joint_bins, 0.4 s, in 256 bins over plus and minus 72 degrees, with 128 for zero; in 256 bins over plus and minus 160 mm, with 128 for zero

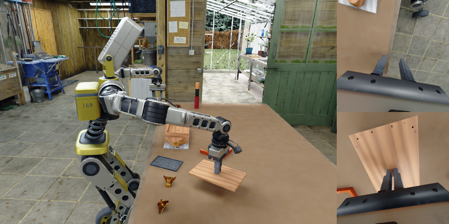R joints 102 63 -122 78 -80 71 -119, 472 -441 82, 0 0 -100, -76 -65 0, 7. L joints 90 83 -85 111 91 -94 99, 369 394 171, 0 0 -100, -94 33 0, 36. Torso joints 365. Base. Camera 65 -1239 646, 22 92 -32, 97 -23 0

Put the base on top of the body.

132 120 131 151 123 130 178 0 128 128 128 128 128 129 128 84 130 128 128 128
